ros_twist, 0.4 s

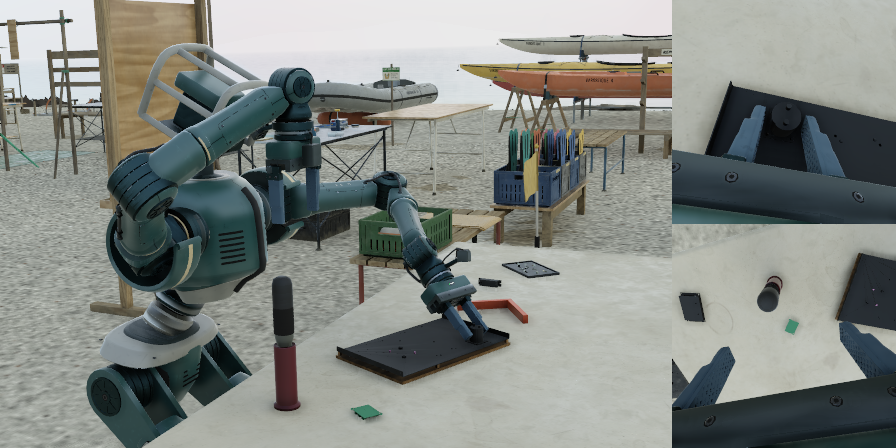R 361 -206 1112, 0 0 -100, 0 100 0, 110. L 555 180 797, 68 -30 -67, -40 -92 0, 39. Base. Camera 1066 -1450 1379, -44 87 -20, 89 45 -3

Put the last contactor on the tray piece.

right_twist: {linear: {x: 0.000, y: 0.000, z: 0.000}, angular: {x: 0.00, y: 0.00, z: 0.00}}
right_gripper: {position: 0.110}
left_twist: {linear: {x: -0.022, y: 0.008, z: 0.033}, angular: {x: 0.00, y: 0.00, z: 0.00}}
left_gripper: {position: 0.039}
cmd_vel: {linear: {x: 0.000, y: 0.000}, angular: {z: 0.000}}
